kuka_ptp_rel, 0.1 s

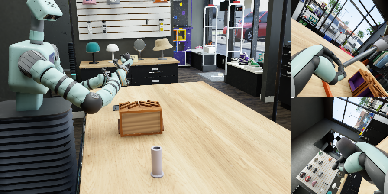R joints 57 36 -50 103 52 15 104, 493 68 349, -28 85 45, 96 28 8, 0, tips 11 46 98, 17 26 96, 5 35 64. L joints 15 32 -15 117 68 -30 70, 498 98 175, 17 -98 -7, -98 -17 0, 0, tips 15 -33 90, 16 -44 92, 5 -37 59. Torso joints 210. Base. Camera 355 -1507 543, 16 95 -27, 99 -17 -3

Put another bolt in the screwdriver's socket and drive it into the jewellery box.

R: PTP_REL {A1 -0.06, A2 -0.02, A3 0.21, A4 0.18, A5 0.16, A6 -0.29, A7 -0.02}
